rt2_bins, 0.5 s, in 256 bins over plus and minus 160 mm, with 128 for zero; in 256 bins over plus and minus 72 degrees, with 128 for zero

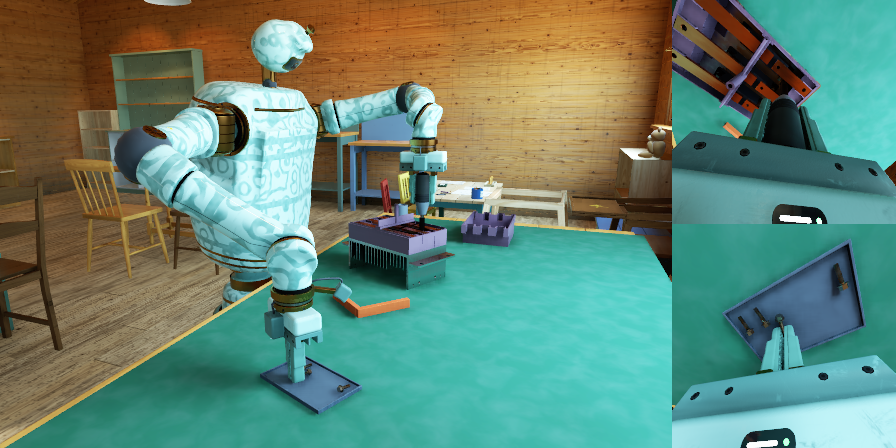R 428 -501 15, 0 0 -100, 81 -59 0, 4. L 485 75 212, 1 -1 -100, 100 4 1, 37. Base. Camera 800 -1144 445, -41 88 -23, 91 41 -1

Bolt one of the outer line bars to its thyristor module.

0 128 128 128 128 128 128 255 128 128 127 128 128 128 193 128 128 128
